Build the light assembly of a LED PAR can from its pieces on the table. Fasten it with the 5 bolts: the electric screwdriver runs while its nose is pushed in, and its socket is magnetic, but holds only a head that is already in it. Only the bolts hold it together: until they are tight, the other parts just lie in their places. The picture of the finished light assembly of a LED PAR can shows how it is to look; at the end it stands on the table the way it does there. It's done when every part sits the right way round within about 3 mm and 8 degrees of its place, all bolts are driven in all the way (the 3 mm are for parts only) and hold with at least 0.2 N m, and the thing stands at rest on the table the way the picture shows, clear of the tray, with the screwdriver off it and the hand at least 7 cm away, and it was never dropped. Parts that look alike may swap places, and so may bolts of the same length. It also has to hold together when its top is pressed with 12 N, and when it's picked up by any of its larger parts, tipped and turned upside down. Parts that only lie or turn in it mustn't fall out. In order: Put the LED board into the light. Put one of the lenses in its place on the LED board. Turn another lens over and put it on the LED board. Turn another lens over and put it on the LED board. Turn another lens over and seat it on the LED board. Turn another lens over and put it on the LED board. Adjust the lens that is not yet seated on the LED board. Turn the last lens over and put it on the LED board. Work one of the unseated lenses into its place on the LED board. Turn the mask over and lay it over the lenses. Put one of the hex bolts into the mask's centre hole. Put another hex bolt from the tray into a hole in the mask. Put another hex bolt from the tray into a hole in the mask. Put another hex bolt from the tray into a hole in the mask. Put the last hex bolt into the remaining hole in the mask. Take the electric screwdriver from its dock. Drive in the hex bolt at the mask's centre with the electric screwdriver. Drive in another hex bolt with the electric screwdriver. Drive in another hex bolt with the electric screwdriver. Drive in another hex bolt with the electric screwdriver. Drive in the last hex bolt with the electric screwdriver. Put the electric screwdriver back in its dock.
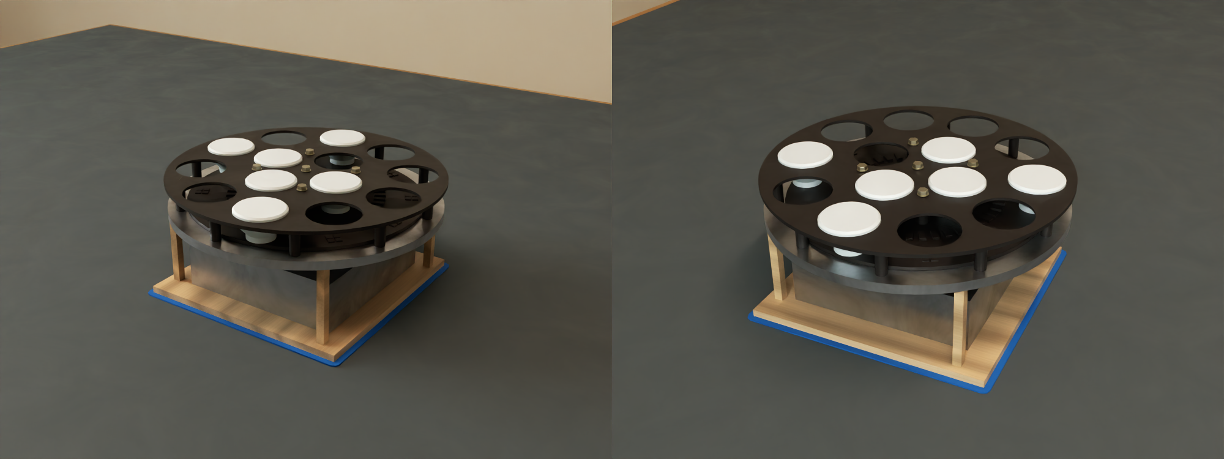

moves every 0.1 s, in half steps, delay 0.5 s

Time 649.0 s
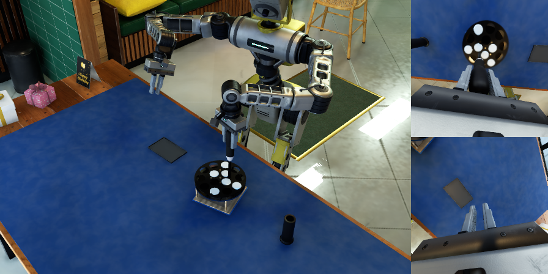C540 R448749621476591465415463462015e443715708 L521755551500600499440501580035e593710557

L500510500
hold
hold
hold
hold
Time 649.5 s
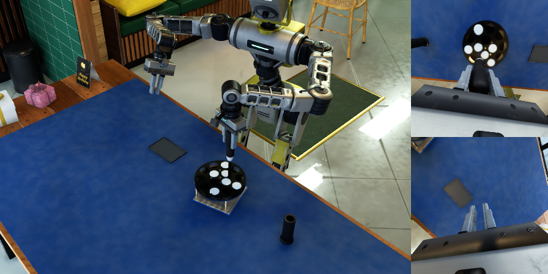C540 R448749621476591465415463462015e442716708 L521755551500600500440500580035e592712557

hold
Re501490502
Le502506500
hold
hold
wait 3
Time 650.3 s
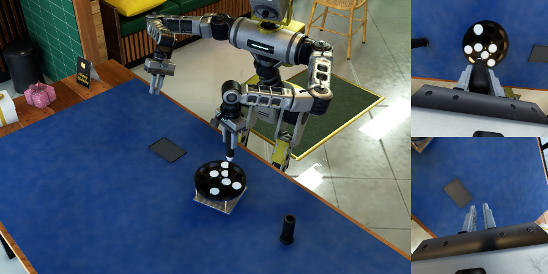C540 R448749621476591465415463462015e443716708 L521755551500600500440500580035e593711557

hold
hold
hold
hold
hold
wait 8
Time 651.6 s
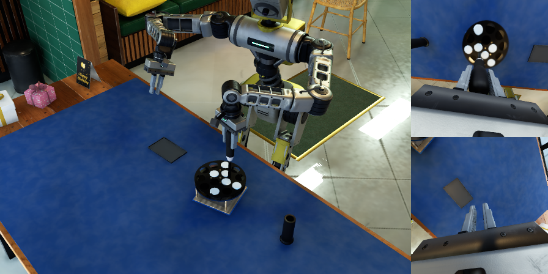C540 R448749621476591465415463462015e443715708 L522755551500600500440500580035e592712557

hold
hold
hold
hold
hold
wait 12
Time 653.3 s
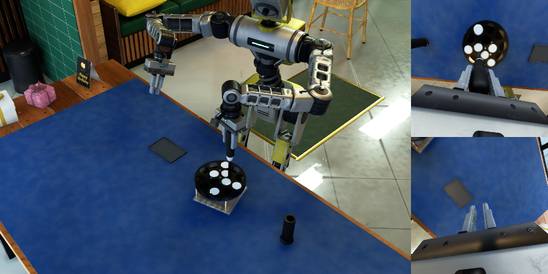C540 R448749621476591465415463462015e443715708 L522755551500600500440500580035e592712557

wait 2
L500506500
L500502500
L500492500
L500482500
L497474497
L492464492
L484472482
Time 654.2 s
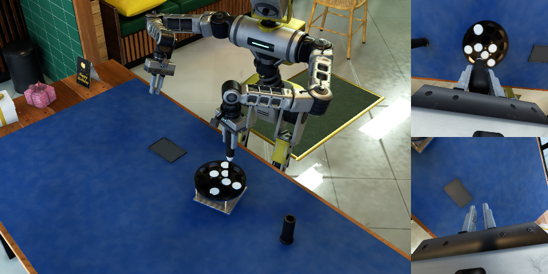C540 R448749621476591465415463462015e443715708 L522755551500600500440500580035e592712557

L474484471
L471496468
L470502470
L478504480
L488504489
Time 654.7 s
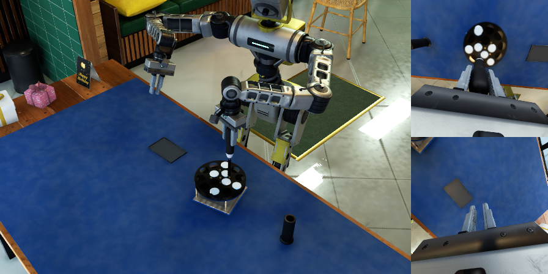C540 R448749621476591465415463462015e443715708 L521750550500600500440500580035e591710557

hold
hold
hold
hold
hold
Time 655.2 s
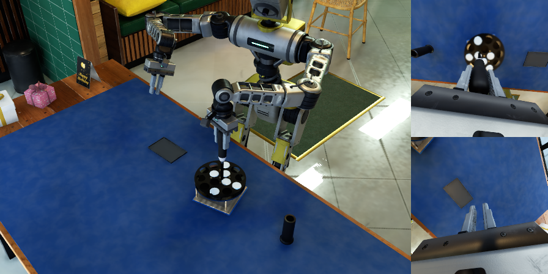C540 R448749621476591465415463462015e443715708 L514749543500600500440500580035e583708559

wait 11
L500500500
L498504500
L496508499
L498510500
L500510500
L500508500
L500508500
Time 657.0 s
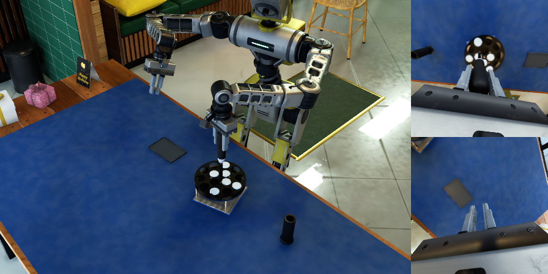C540 R448749621476591465415463462015e443715708 L514750543500600500440500580035e583708559

L500508500
L500510500
L500512500
hold
hold
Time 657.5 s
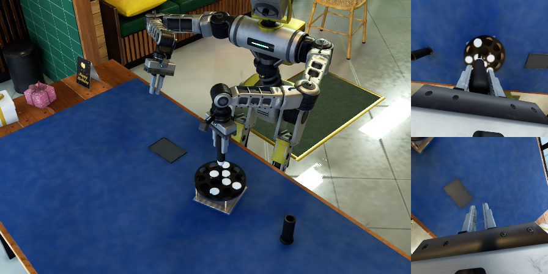C540 R448749621476591465415463462015e443715708 L513753542500600500440500580035e582709560

hold
hold
L500510500
hold
hold
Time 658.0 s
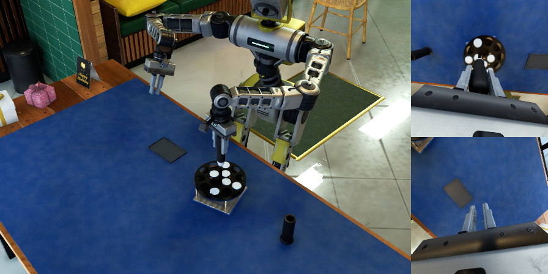C540 R448749621476591465415463462015e443715708 L513754543500600500440501580035e582710560

hold
hold
L500510500
hold
hold
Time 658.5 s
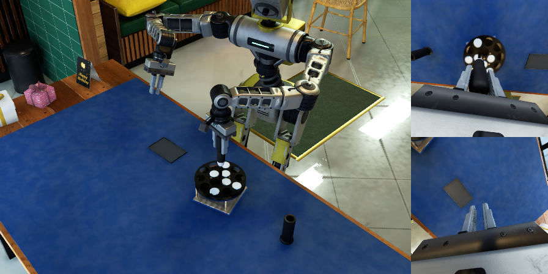C540 R448749621476591465415463462015e443715708 L513754543500600499440501580035e582710560

hold
hold
L500510500
hold
hold
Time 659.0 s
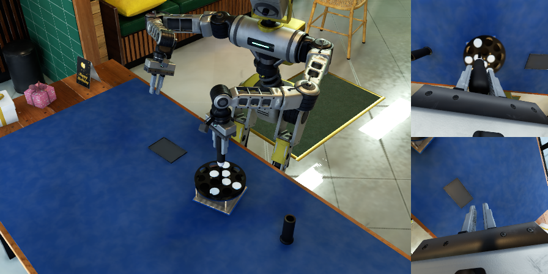C540 R448749621476591465415463462015e443715708 L513754543500600499440501580035e582710560

hold
hold
hold
hold
hold
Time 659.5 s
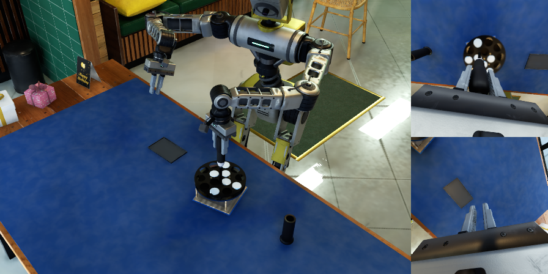C540 R448749621476591465415463462015e443715708 L513754543500600499440501580035e582710560

hold
L500510500
hold
hold
hold
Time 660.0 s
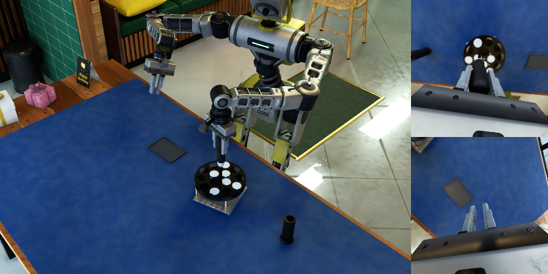C540 R448749621476591465415463462015e443715708 L513754543500600499440501580035e582710560

hold
L500510500
hold
hold
hold
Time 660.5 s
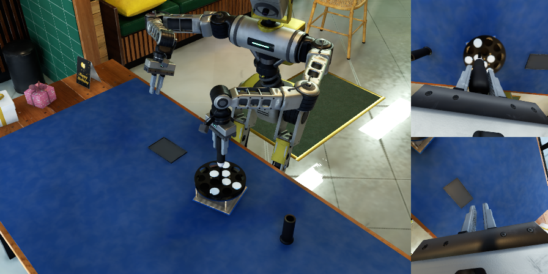C540 R448749621476591465415463462015e443715708 L513754543500600499440501580035e582710560

hold
L500510500
hold
hold
hold
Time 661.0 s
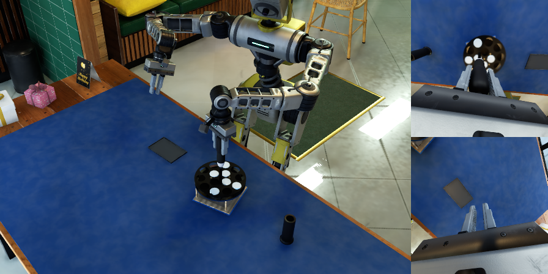C540 R448749621476591465415463462015e443715708 L513755543500600499440501580035e582710560

L500510500
hold
hold
L500510500
hold
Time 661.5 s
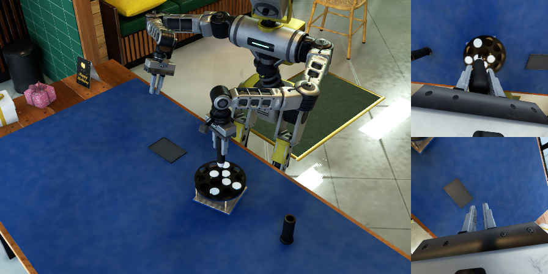C540 R448749621476591465415463462015e443715708 L513755543500600499440501580035e582710560

L500510500
hold
hold
L500510500
hold
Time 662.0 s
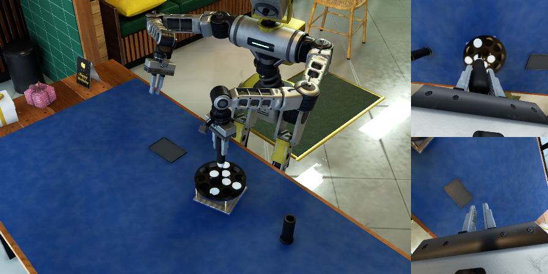C540 R448749621476591465415463462015e443715708 L513755543500600499440501580035e582710560

hold
L500510500
hold
hold
L500510500
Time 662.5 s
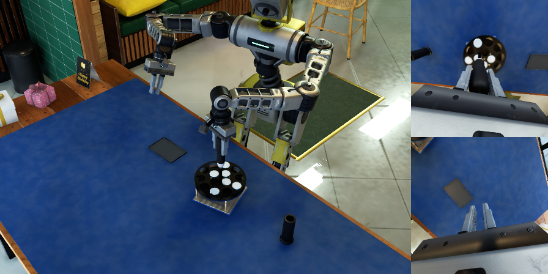C540 R448749621476591465415463462015e443715708 L513755543500600499440501580035e582710560

hold
hold
hold
hold
hold
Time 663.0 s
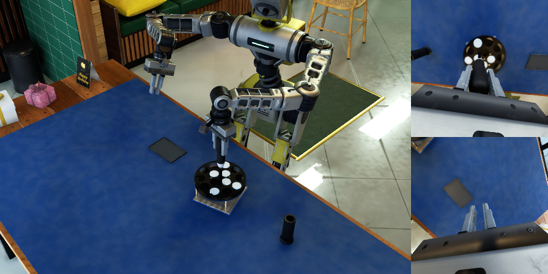C540 R448749621476591465415463462015e443715708 L513755542500600499440501580035e582710560

Le505498497
hold
L500510500
hold
hold
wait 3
